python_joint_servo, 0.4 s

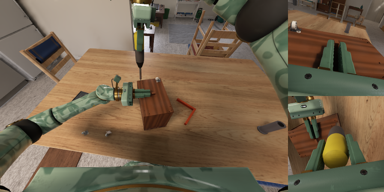R joints 116 2 -85 60 -118 124 -80, 536 20 378, -1 9 -100, 99 13 0, 37. L joints 47 38 -63 103 -50 37 -99, 441 -18 194, 5 -100 -2, -100 -5 0, 10. Torso joints 297. Base. Head 0 54. Camera 156 0 562, 59 0 -81, 0 -100 0
right.servo_j([2.029, 0.039, -1.477, 1.045, -2.061, 2.170, -1.401])
right.gripper.move(0.037)
left.servo_j([0.827, 0.667, -1.103, 1.802, -0.874, 0.640, -1.719])
left.gripper.move(0.010)
torso.move(0.297)
base.move(0.000, 0.000, 0.000)
head.move(0.000, 0.941)

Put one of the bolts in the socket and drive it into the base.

right.servo_j([2.023, 0.036, -1.478, 1.046, -2.062, 2.164, -1.397])
right.gripper.move(0.000)
head.move(0.000, 0.939)
